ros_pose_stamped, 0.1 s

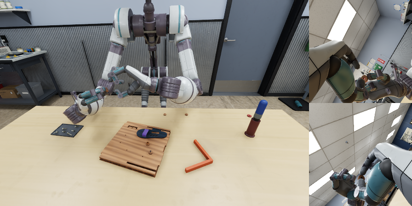R 721 -125 299, -33 89 33, 87 14 47, 4, tips 24 40 133, 27 73 136, 9 55 81. L 714 -108 310, 32 -88 -34, 37 45 -82, 19, tips 24 -31 133, 26 -85 135, 9 -54 92. Base. Camera 1233 127 550, -85 -9 -52, -8 100 -3
right_pose: {position: {x: 0.7211, y: -0.1252, z: 0.2991}, orientation: {x: -0.196, y: -0.545, z: -0.624, w: 0.525}}
right_gripper: {position: 0.0044}
right_thumb: {thumb_x: 0.0243, thumb_y: 0.0396, thumb_z: 0.1331}
right_index: {index_x: 0.0271, index_y: 0.0734, index_z: 0.1359}
right_middle: {middle_x: 0.0086, middle_y: 0.0553, middle_z: 0.0807}
left_pose: {position: {x: 0.7136, y: -0.1078, z: 0.3103}, orientation: {x: 0.071, y: 0.816, z: -0.520, w: 0.240}}
left_gripper: {position: 0.0189}
left_thumb: {thumb_x: 0.0242, thumb_y: -0.0306, thumb_z: 0.1327}
left_index: {index_x: 0.0256, index_y: -0.0853, index_z: 0.1350}
left_middle: {middle_x: 0.0089, middle_y: -0.0544, middle_z: 0.0924}
base: {forward: 0.0000, left: 0.0000, turn_left: 0.000}

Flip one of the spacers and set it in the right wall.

right_pose: {position: {x: 0.7224, y: -0.1260, z: 0.3003}, orientation: {x: -0.196, y: -0.543, z: -0.625, w: 0.526}}
right_gripper: {position: 0.0000}
right_thumb: {thumb_x: 0.0248, thumb_y: 0.0435, thumb_z: 0.1313}
right_index: {index_x: 0.0276, index_y: 0.0702, index_z: 0.1334}
right_middle: {middle_x: 0.0086, middle_y: 0.0545, middle_z: 0.0815}
left_pose: {position: {x: 0.7136, y: -0.1081, z: 0.3106}, orientation: {x: 0.072, y: 0.816, z: -0.520, w: 0.241}}
left_gripper: {position: 0.0190}
left_thumb: {thumb_x: 0.0242, thumb_y: -0.0304, thumb_z: 0.1327}
left_middle: {middle_x: 0.0089, middle_y: -0.0545, middle_z: 0.0921}
base: {forward: -0.0001, left: -0.0001, turn_left: 0.000}
